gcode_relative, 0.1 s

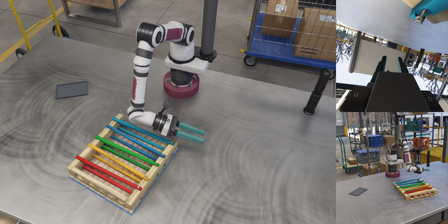R 359 200 887, -13 96 -25, -96 -18 -20, 32. Camera 1027 354 1741, -63 -26 -73, -36 93 -2

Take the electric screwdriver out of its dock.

G91 G1 X-6.1 Y17.4 Z3.3 A-1.7 B-2.4 C6.6 S34.0
